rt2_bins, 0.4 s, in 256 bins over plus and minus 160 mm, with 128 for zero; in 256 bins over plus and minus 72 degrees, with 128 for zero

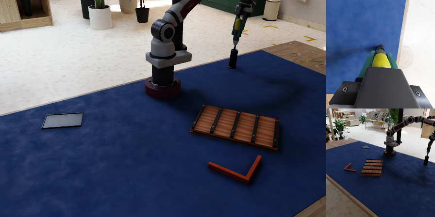R -36 475 193, -1 -22 -98, -100 0 1, 33. Camera 1036 -634 653, -72 45 -53, 52 85 1

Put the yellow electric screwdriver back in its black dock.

0 128 128 109 128 128 128 182
